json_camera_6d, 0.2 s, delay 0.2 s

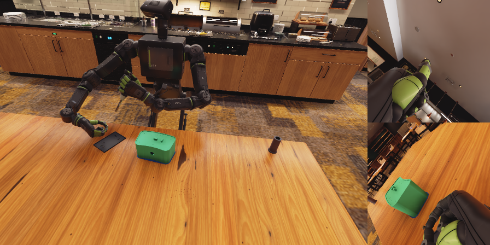R -409 27 1043, 89 0 46, 32 72 -62, 0, tips 17 39 106, 19 52 108, 7 44 71, -10 41 62, -21 40 57. L -296 -235 961, -65 -69 33, 43 2 90, 0, tips 54 -100 78, 21 -43 78, 5 -40 76, -11 -38 76, -30 -49 79. Base. Camera 748, 5 -80 -59
{"right": {"position": [-0.409, 0.027, 1.043], "rotation": [0.328, -0.694, -0.642, 0.316, 0.720, -0.617], "gripper": 0.000, "thumb": [0.017, 0.039, 0.106], "index": [0.019, 0.052, 0.108], "middle": [0.007, 0.044, 0.071], "ring": [-0.010, 0.041, 0.062], "little": [-0.021, 0.040, 0.057]}, "left": {"position": [-0.296, -0.235, 0.961], "rotation": [0.630, -0.724, -0.280, 0.429, 0.024, 0.903], "gripper": 0.000, "thumb": [0.054, -0.100, 0.078], "index": [0.021, -0.043, 0.078], "middle": [0.005, -0.040, 0.076], "ring": [-0.011, -0.038, 0.076], "little": [-0.030, -0.049, 0.079]}, "base": [0.000, 0.000, 0.000]}

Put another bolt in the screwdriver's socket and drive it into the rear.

{"right": {"position": [-0.409, 0.022, 1.042], "rotation": [0.241, -0.816, -0.526, 0.296, 0.578, -0.760], "gripper": 0.000, "thumb": [0.017, 0.040, 0.106], "index": [0.019, 0.050, 0.107], "middle": [0.006, 0.043, 0.071], "ring": [-0.010, 0.041, 0.062], "little": [-0.021, 0.040, 0.057]}, "left": {"position": [-0.309, -0.239, 0.963], "rotation": [0.632, -0.720, -0.285, 0.448, 0.040, 0.893], "gripper": 0.000, "thumb": [0.055, -0.100, 0.078], "index": [0.021, -0.044, 0.074], "middle": [0.005, -0.041, 0.071], "ring": [-0.011, -0.038, 0.072], "little": [-0.029, -0.049, 0.078]}, "base": [0.000, 0.000, 0.000]}
